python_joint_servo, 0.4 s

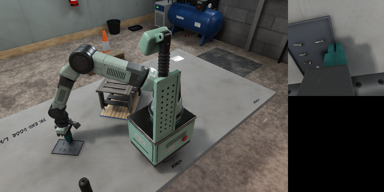R joints -44 64 6 88 -11 29 10, 354 361 775, -1 -1 -100, 72 -70 0, 3. Camera -491 473 1644, 63 -48 -61, -62 -79 -2
arm.servo_j([-0.769, 1.119, 0.098, 1.537, -0.186, 0.504, 0.179])
arm.gripper.move(0.003)

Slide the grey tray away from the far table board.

arm.servo_j([-0.811, 1.140, 0.108, 1.484, -0.182, 0.529, 0.193])
arm.gripper.move(0.000)
